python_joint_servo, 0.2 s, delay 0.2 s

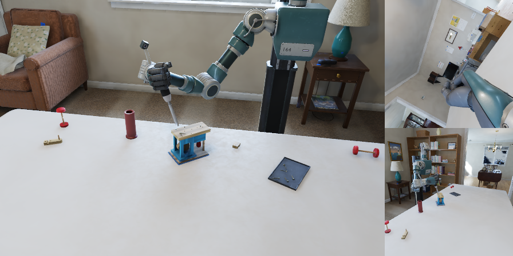R joints 18 31 40 84 107 -70 33, 538 -423 324, 34 90 27, 93 -36 4, 0, tips 36 65 102, 21 41 65, 5 39 66, -9 33 65, -21 30 64. Torso joints 650. Base. Camera 1442 -235 662, -85 -12 -51, -15 99 1
arm.servo_j([0.319, 0.544, 0.696, 1.466, 1.862, -1.219, 0.572])
arm.gripper.move(0.000)
arm.move_thumb(0.036, 0.065, 0.102)
arm.move_index(0.021, 0.041, 0.065)
arm.move_middle(0.005, 0.039, 0.066)
arm.move_ring(-0.009, 0.033, 0.065)
arm.move_little(-0.021, 0.030, 0.064)
torso.move(0.650)
base.move(0.000, 0.000, 0.000)

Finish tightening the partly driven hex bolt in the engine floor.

arm.servo_j([0.221, 0.460, 0.702, 1.685, 1.817, -1.147, 0.654])
arm.move_thumb(0.034, 0.067, 0.101)
arm.move_index(0.021, 0.046, 0.055)
arm.move_middle(0.005, 0.044, 0.053)
arm.move_ring(-0.011, 0.040, 0.048)
arm.move_little(-0.023, 0.041, 0.047)
